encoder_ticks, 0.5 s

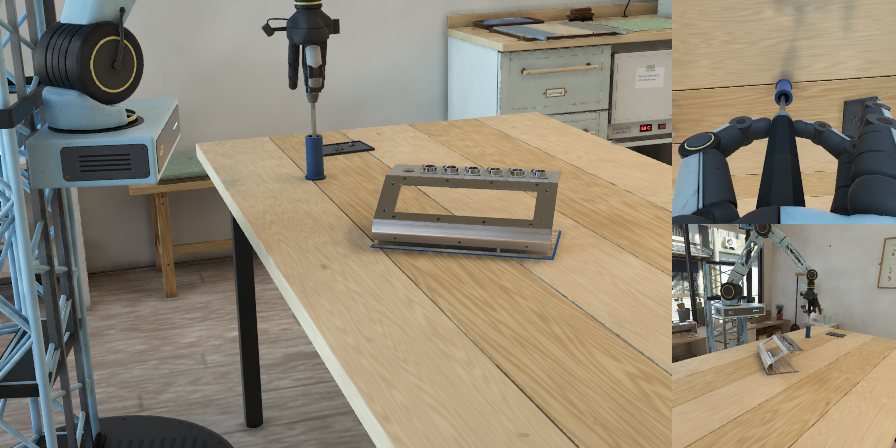R joints -47 25 6 111 -4 44 -42, 438 471 198, 0 0 -100, -11 99 0, 22, tips 0 -26 158, 30 107 171, 0 19 160, -30 99 175. Torso joints 464. Camera 409 -1680 579, 3 95 -31, 100 -4 -3
1519,2337,2115,3310,2007,2544,1576,22,0,-26,158,30,107,171,0,19,160,-30,99,175,464

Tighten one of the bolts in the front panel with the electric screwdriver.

1523,2314,2120,3295,2010,2584,1573,7,0,-14,153,30,106,171,0,-1,149,-30,95,176,464
